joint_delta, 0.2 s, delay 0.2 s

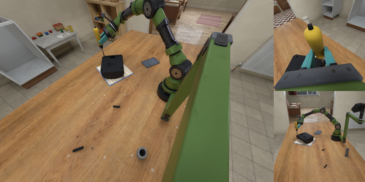R joints 16 41 -8 74 46 81 50, 590 -33 209, 48 70 -53, 82 -57 0, 33. Camera 16 436 537, 29 -51 -81, -87 -49 0

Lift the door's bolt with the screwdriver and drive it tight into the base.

R500503499500500497500468
